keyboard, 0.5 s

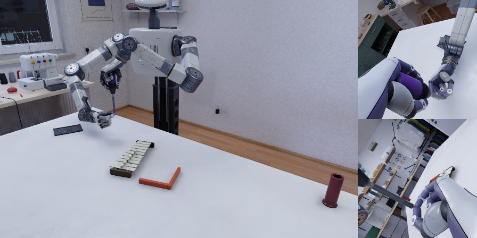R -314 472 1202, 98 -17 -2, -2 0 -100, 0, tips 18 40 107, 19 51 108, 7 45 63, -10 43 56, -22 42 51. L -321 325 1202, 1 100 -1, 99 -1 14, 28, tips 15 -22 124, 23 -66 125, 7 -64 125, -10 -43 56, -22 -41 51. Base. Camera 617, 0 38 93, 100 -1 0

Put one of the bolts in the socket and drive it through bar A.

L> x15
